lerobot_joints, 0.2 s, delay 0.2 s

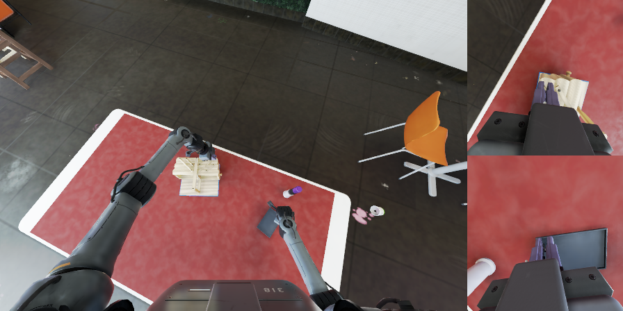R joints -21 7 -11 77 13 -65 128, 200 -285 28, -13 -17 -98, -80 60 0, 10. L joints 45 14 -55 41 -62 -22 2, 540 118 188, 0 -31 -95, -100 0 0, 6. Torso joints 703. Base. Head 0 69. Camera 216 0 1050, 36 0 -93, 0 -100 0
{"right_j1.pos": -20.8, "right_j2.pos": 7.0, "right_j3.pos": -10.6, "right_j4.pos": 77.3, "right_j5.pos": 13.1, "right_j6.pos": -64.7, "right_j7.pos": 127.9, "right_grip.pos": 10, "left_j1.pos": 45.2, "left_j2.pos": 14.3, "left_j3.pos": -54.9, "left_j4.pos": 41.0, "left_j5.pos": -62.3, "left_j6.pos": -22.2, "left_j7.pos": 2.3, "left_grip.pos": 7, "t1.pos": 703.1, "forward.pos": 0.0, "left.pos": 0.0, "turn_left.pos": 0.0, "pan.pos": -0.1, "tilt.pos": 68.7}

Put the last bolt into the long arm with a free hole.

{"right_j1.pos": -20.5, "right_j2.pos": 6.8, "right_j3.pos": -10.6, "right_j4.pos": 76.5, "right_j5.pos": 13.0, "right_j6.pos": -64.1, "right_j7.pos": 127.9, "right_grip.pos": 10, "left_j1.pos": 45.3, "left_j2.pos": 13.9, "left_j3.pos": -55.1, "left_j4.pos": 40.0, "left_j5.pos": -61.9, "left_j6.pos": -21.9, "left_j7.pos": 1.7, "left_grip.pos": 0, "t1.pos": 703.1, "forward.pos": 0.1, "left.pos": 0.0, "turn_left.pos": 0.0, "pan.pos": 0.0, "tilt.pos": 68.7}
